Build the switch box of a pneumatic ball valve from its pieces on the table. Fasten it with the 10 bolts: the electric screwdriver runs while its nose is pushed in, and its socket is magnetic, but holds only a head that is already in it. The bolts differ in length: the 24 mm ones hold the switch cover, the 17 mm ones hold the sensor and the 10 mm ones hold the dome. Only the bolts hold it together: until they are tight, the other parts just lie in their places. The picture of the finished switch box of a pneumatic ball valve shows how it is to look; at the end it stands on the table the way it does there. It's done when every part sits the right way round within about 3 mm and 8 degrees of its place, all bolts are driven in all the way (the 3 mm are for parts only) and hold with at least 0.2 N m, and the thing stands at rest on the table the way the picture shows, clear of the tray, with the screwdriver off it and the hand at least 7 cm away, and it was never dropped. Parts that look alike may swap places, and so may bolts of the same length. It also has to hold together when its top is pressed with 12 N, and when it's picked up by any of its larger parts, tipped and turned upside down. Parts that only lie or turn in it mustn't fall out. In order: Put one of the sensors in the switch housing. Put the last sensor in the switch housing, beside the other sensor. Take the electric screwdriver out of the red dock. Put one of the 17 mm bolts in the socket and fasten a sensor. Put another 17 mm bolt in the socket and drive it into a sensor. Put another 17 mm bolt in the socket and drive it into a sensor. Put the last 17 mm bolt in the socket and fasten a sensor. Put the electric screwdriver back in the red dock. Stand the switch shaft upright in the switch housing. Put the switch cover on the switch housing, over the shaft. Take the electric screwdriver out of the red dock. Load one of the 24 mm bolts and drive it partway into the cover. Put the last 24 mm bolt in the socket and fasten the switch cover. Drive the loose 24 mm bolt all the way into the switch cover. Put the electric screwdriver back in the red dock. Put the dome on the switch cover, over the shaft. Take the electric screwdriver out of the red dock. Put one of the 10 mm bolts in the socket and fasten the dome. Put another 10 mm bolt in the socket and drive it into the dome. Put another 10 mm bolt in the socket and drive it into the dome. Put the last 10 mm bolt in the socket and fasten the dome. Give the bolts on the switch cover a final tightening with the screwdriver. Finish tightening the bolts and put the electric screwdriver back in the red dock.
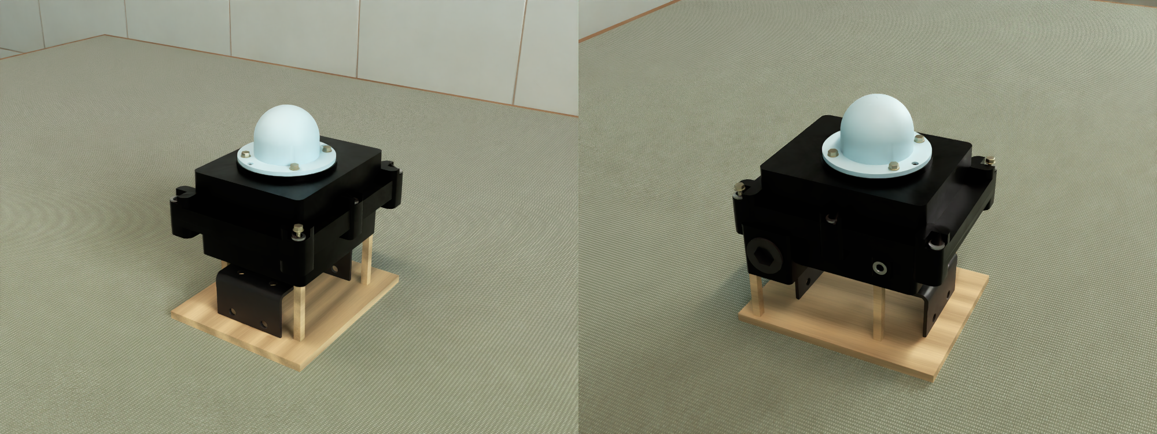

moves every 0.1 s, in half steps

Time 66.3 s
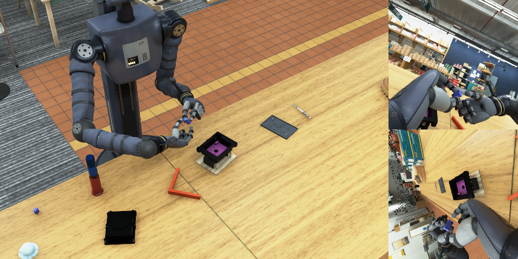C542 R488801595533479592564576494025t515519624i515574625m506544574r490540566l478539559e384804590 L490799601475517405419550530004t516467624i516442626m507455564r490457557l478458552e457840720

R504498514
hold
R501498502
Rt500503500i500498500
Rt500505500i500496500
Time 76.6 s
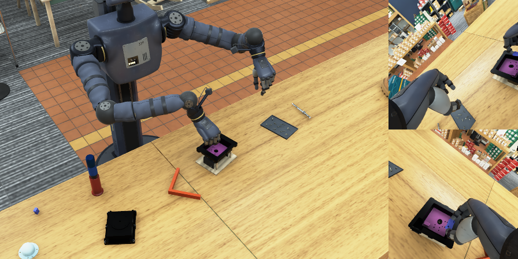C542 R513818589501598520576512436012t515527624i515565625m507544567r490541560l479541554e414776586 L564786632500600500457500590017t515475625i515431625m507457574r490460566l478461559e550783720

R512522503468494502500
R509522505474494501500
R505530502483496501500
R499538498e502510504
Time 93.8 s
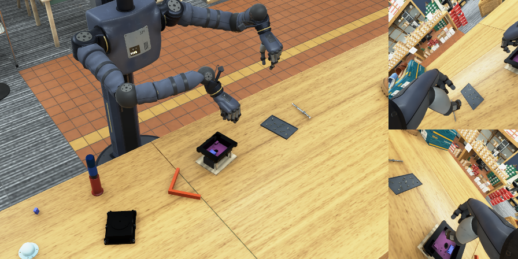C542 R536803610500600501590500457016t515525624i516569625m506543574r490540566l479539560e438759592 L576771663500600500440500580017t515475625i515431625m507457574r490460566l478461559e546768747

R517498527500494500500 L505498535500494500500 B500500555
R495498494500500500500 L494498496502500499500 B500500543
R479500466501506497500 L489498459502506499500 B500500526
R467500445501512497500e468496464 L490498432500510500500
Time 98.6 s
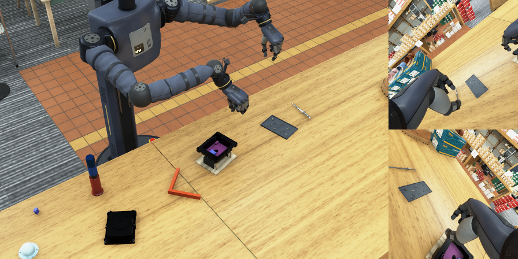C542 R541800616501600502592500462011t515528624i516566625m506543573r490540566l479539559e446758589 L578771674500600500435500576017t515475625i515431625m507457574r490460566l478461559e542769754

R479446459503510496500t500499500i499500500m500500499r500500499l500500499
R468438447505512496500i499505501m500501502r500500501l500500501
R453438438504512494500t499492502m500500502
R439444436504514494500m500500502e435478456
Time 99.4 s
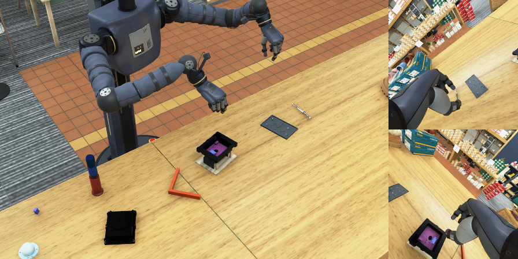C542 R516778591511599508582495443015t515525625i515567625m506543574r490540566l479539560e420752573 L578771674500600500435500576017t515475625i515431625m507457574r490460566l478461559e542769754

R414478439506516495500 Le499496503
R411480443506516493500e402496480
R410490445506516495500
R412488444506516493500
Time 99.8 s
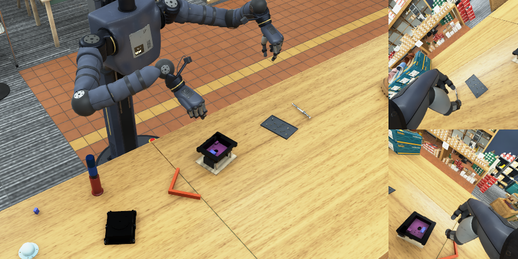C542 R497774578517598510574494433015t515526625i515567625m506543575r490540566l479539560e398751569 L578771674500600500435500576017t515475625i515431625m507457574r490460566l478461559e543769754

R406494447506516493500
R403496449506518495500e390494510
R402498451506518495500
R403498455506518493500
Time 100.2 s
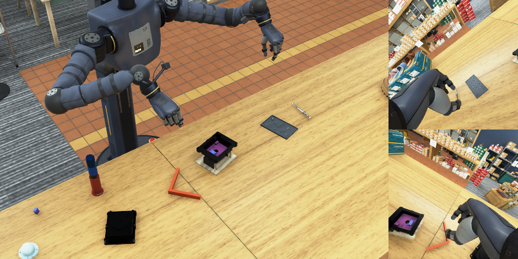C542 R476773567524596512564493424015t515526625i515567625m506543575r490540566l479539560e374750570 L578771674500600500435500576017t515475625i515431625m507457574r490460566l478461559e542768755

R404504457507518492500
R407506458507518492500
R405512459507518492500
R403516459506518493500
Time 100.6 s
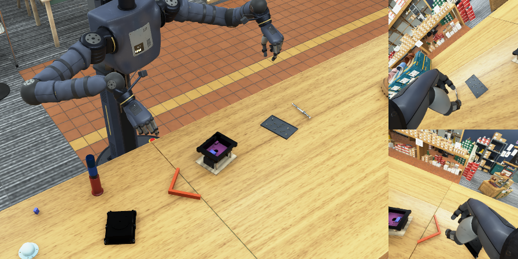C542 R456775558532594513552494415015t515526625i515567625m506543575r490540566l479539560e350747580 L578771674500600500435500576017t515475625i515431625m507457574r490460566l478461559e542768755

R403516459506518493500
R406516460508518494500e423476563
R406518460507518492500
R406520460506518493500e440478566
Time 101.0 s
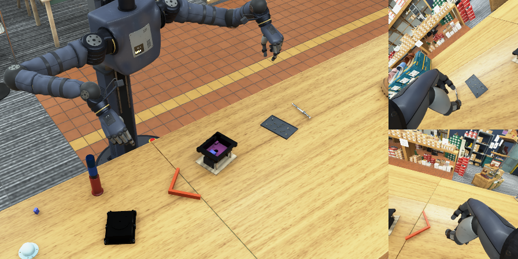C542 R435779549539591512540495408015t515526625i515567625m506543575r490540566l479539560e333741594 L578771674500600500435500576017t515475625i515431625m507457574r490460566l478461559e542769754

R404524461506518493500
R405528463507518492500
R404532461507518492500e465484552
R402536462506518493500
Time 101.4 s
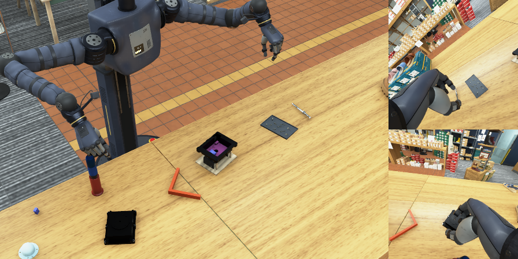C542 R415785540546588511527498404015t515526625i515567625m506543575r490540566l479539560e323736606 L578771674500600500435500576017t515475625i515431625m507457574r490460566l478461559e542769754

R406538465506518493500
R409540470507518492500
R412540473506518493500
R412542473506518495500
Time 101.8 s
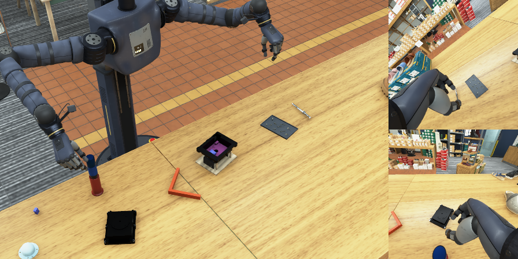C542 R395794533552585509514502401015t515526625i515567625m506543575r490540566l479539560e319735615 L578771674500600500435500576017t515475625i515431625m507457574r490460566l478461559e542769754

R409548472506518495500e488522521
R409552470506516493500
R408552475506516493500
R410552478506516493500
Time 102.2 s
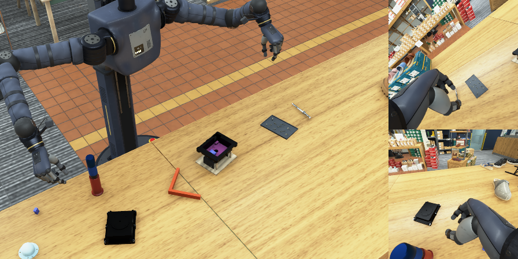C542 R375805527558581506501506400015t515526625i515567625m506543575r490540566l479539560e316741619 L578771673500600500435500576017t515475625i515431625m507457574r490460566l478461559e543769754

R413558484506516495500
R414564487505516496500
R416570491504516494500
R419574492504516494500
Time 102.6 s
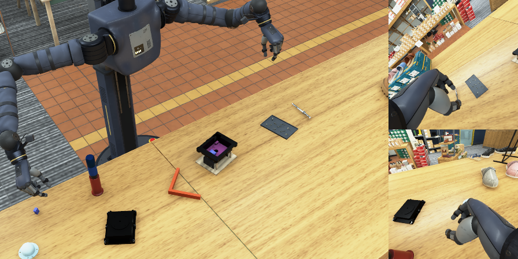C542 R357819524562578502490510401015t515526625i515567625m506543575r490540566l479539560e315752621 L578771674500600500435500576017t515475625i515431625m507457574r490460566l478461559e543769754

R424580494505514496500
R432582497505514496500
R443576501505512496500
R454566506504510498500
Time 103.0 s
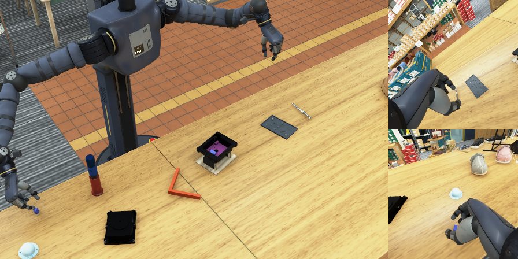C542 R343836523565576498481514403015t515526625i515567625m506543575r490540566l479539560e317765621 L578771674500600500435500576017t515475625i515431625m507457574r490460566l478461559e543769754

R475550507502506499500
R493534503
R500516500
R500504500
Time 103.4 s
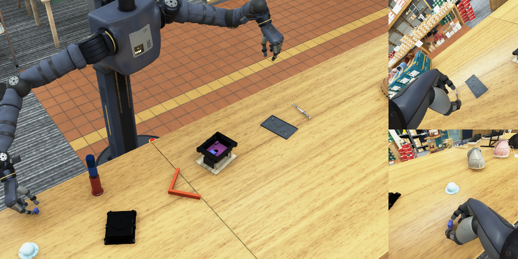C542 R341843524566575498480514403015t515526625i515567625m506543575r490540566l479539560e319771621 L578771674500600500435500576017t515475625i515431625m507457574r490460566l478461559e543769754

hold
hold
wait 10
R500504500
R503510496
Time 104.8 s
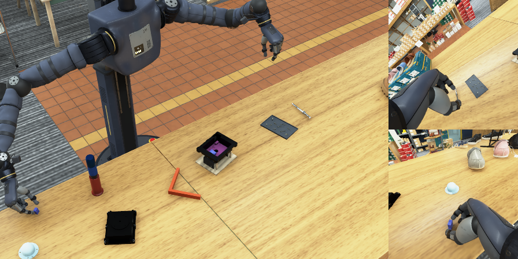C542 R341843524565576498480514403015t515526625i515567625m506543575r490540566l479539560e319771621 L578771674500600500435500576017t515475625i515431625m507457574r490460566l478461559e543769754

R506516495
R505518496
R501514497
R500506500
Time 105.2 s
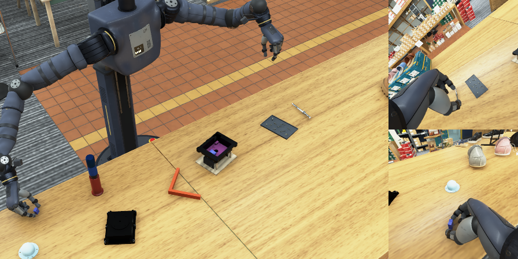C542 R342846523565576498480514403015t515526625i515567625m506543575r490540566l479539560e320774620 L578771674500600500435500576017t515475625i515431625m507457574r490460566l478461559e543769754

hold
Rt500503500i500498500
R500500500t500507500i500495500
hold
Rt500505500i500495500
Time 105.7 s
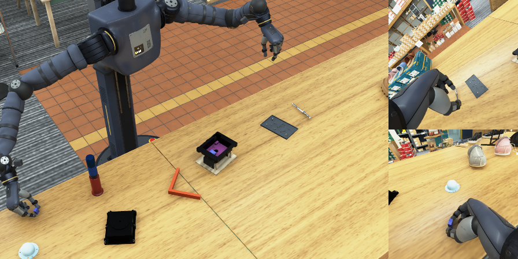C542 R342847523565576498480514403008t515531625i515564626m506543574r490540566l479539560e320774620 L578771674500600500435500576017t515475625i515431625m507457574r490460566l478461559e543769754

Rt500505500i500495500
Rt500505500i501495500
Rt500503500i501494500
Rt501505498i501495498m500500499
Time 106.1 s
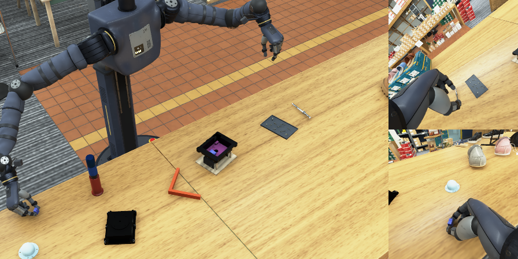C542 R342847523565576498480514403003t515533625i516560626m506543574r490540566l479539560e320774620 L578771674500600500435500576017t515475625i515431625m507457574r490460566l478461559e543769754

Rt501510496i501490496m500500497r500500497l500500498
Rt502516494i502486494
Ri502487495m500500497r500500497l501500497
Rm500500497r500500497l501501497
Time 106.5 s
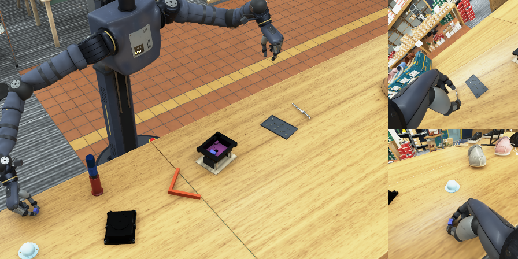C542 R342847523565576498480514403002t515535624i516559625m506544572r490540563l479539558e320774620 L578771674500600500435500576017t515475625i515431625m507457574r490460566l478461559e543769754

Rm500500497
Rm500500497r500500497l500500498
Rm500500497r500500497l500500498
Ri502486495m500500497l500500498
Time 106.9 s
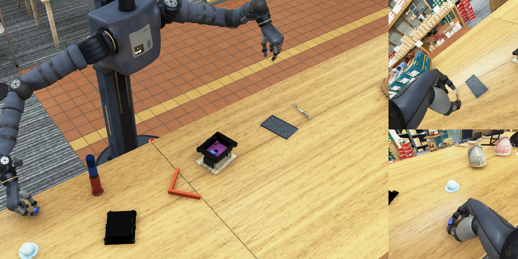C542 R342847523565576498480514403002t515535624i516559625m506544567r490540559l479540554e320774620 L578771674500600500435500576017t515475625i515431625m507457574r490460566l478461559e543769754

Rm500500497r500501497l500501498
Rm500500497l500501498
Rt501513496i502488496m500500497
R500492500t501511497i502489497m500501498r500501499l500501498
R500482500t501510497i502490497m500501498
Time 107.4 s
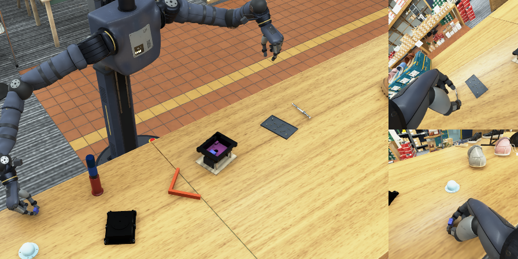C542 R342846523565576498480515403002t515535624i516560625m506544563r490541557l478541551e320773620 L578771674500600500435500576017t515475625i515431625m507457574r490460566l478461559e543769754

R500474500t501509497i501491497r500501499
R501472502r500501499
R499480503t501508498i501492498
hold
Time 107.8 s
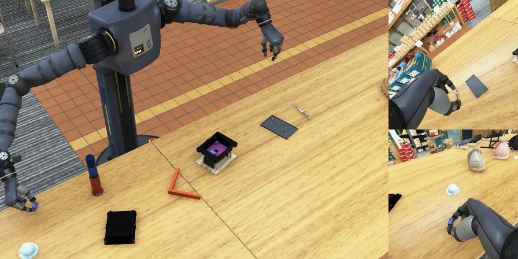C542 R342841524565576498480514403003t515534624i516560626m506545563r490542556l478542551e319770621 L578771674500600500435500576017t515475625i515431625m507457574r490460566l478461559e543769754

Rt501508498m500500501l500500501
Rr499501500
Rt501507498i501493497
R500500500r500500501
hold
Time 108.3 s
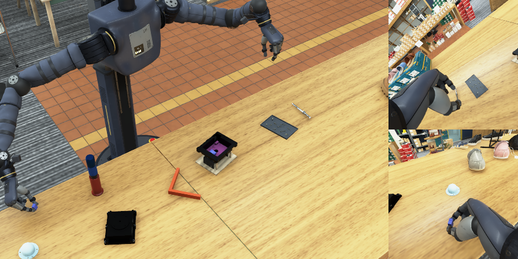C542 R342841524565576498480514403003t515534624i516560625m506545563r490543556l478542551e319770621 L578771674500600500435500576017t515475625i515431625m507457574r490460566l478461559e543769754

Ri501493498
hold
Rm500500501
hold
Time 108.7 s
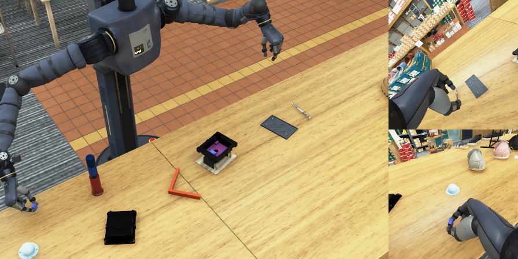C542 R342841523565576498480514403003t515534624i516560625m506545564r490543557l478542552e319770621 L578771674500600500435500576017t515475625i515431625m507457574r490460566l478461559e543769754

hold
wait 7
R500496500 L497502499
R505480502501496502500 L483508492498502501500
R513460505502490504500 L466516485498504501500
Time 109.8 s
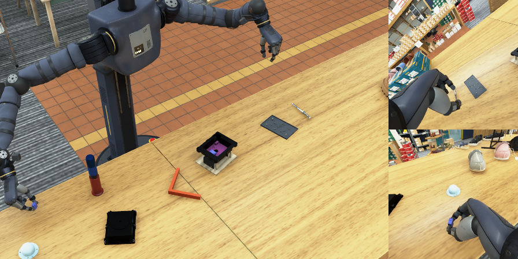C542 R342838524565576499482515403003t515534624i516560625m506545564r490543557l478542552e318768621 L576772672500600499435500576017t515475625i515431625m507457574r490460566l478461559e542770754

R520440510504484505500 L448528478496508502500
R527426516505478506500 L434536473495510503500
R537416522505474506500t502507498 L427540472495510504500
R545414525505472506500 L423540472494512505500
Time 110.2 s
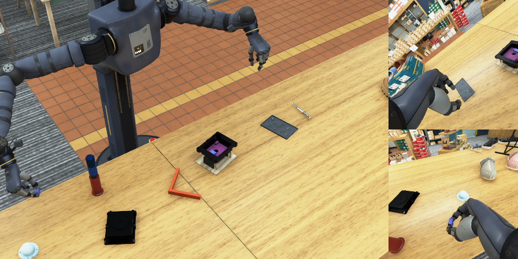C542 R349822528560579512497518402003t516534624i516560625m506545564r490543557l478542552e315757622 L561780666498600496441502581017t515475625i515431625m507457574r490460566l478461559e540775755

R552416526508470507500 L419542470494514505500
R561420526508468507500t501507498 L418544466494514505500
R569428529508468507500t500507498 L419544465494512505500
R576434535508468507500 L420544467493512503500
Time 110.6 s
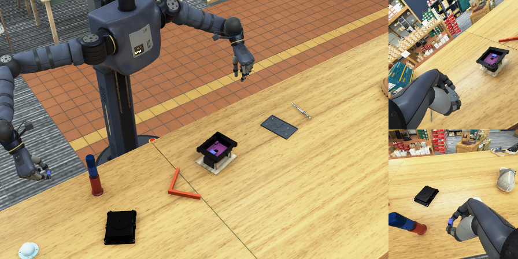C542 R362805535550582530519523405003t516534624i516560625m506545564r490543557l478542552e315747621 L543789659494599491449504586017t515475625i515431625m507457574r490460566l478461559e537783754

R581440539508466507500 L423544468493514503500
R581446541508466507500 L425544467492516506500
R583452540508466507500 L426544466492516506500
R582456539509466509500 L426544466491514504500
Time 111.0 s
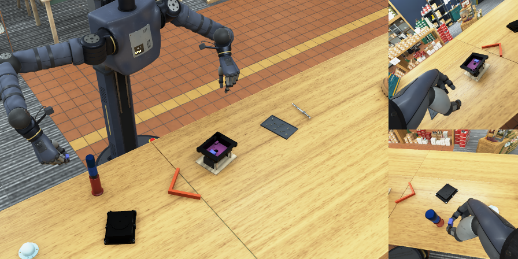C542 R380794545534582545540530414003t516534624i516560625m506545564r490543557l478542552e317743616 L526799651489599486459508591017t515475625i515431625m507457574r490460566l478461559e533791751

R581458539509466509500 L422542466491514504500
R580462542508466507500 L418538466494516505500
R581468546508466507500 L418538468494516505500
R584474547507464510500 L423540468491514504500
